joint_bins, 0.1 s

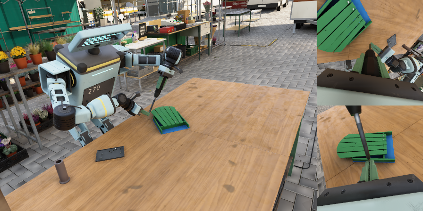R joints 101 34 -94 120 -135 41 35, 455 37 869, 32 70 -64, 91 -42 0, 2. L joints 108 38 -63 94 -70 95 59, 499 129 1014, -22 -47 -85, 6 -88 47, 33. Torso joints 389. Base. Camera 1285 -902 1484, -56 72 -41, 81 58 -9

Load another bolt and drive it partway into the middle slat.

128 128 128 128 128 128 128 0 127 128 128 129 127 127 128 0 128 128 128 128
